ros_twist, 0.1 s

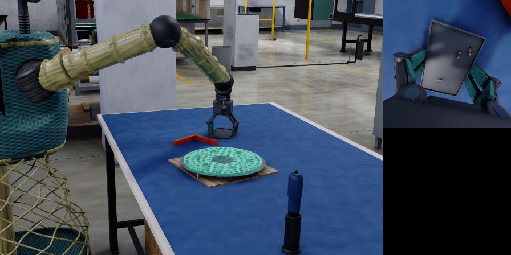R 846 -192 10, 0 0 -100, -76 65 0, 96. Base. Camera -30 -2162 646, 33 90 -27, 94 -35 0

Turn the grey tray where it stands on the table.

twist: {linear: {x: 0.000, y: 0.001, z: 0.016}, angular: {x: 0.00, y: 0.01, z: 0.21}}
gripper: {position: 0.086}
cmd_vel: {linear: {x: 0.000, y: 0.000}, angular: {z: 0.00}}
